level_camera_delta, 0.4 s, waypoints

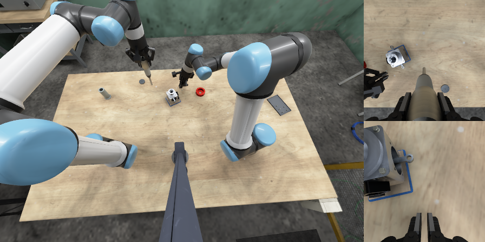R -5 784 608, -30 95 -10, -27 2 96, 8. L -189 507 530, 0 100 0, -100 0 -6, 37. Camera 839, 0 92 38, 100 0 0

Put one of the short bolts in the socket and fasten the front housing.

R492517495502503494501 L500499500500500500491
